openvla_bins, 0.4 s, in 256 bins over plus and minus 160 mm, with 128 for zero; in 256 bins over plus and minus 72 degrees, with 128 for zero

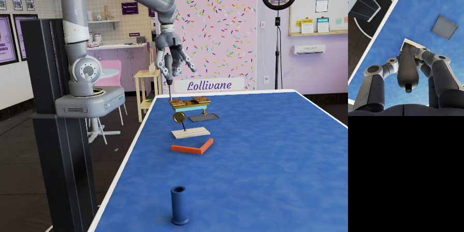R -17 -193 1419, 6 95 32, 83 -23 51, 18, tips 0 -20 176, 30 18 177, 0 21 177, -30 108 170. Base. Camera 504, -6 -96 -28

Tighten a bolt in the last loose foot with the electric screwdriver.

136 123 92 128 128 128 4 128 128 128 128 128 128 128 128 128 128 128 128 128 128 128
